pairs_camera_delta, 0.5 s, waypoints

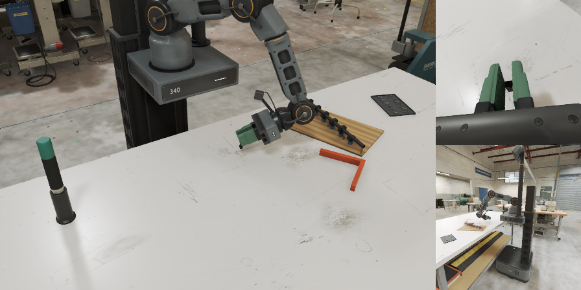R 72 -23 1224, -91 41 9, -17 -56 81, 13. Base. Camera 732, -1 -82 -57

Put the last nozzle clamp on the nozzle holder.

position x=+109 y=-19 z=-4 rotation rx=+8.9 ry=+15.1 rz=-28.3 grip=-13 | base forward=+0 left=+0 turn_left=+0.0
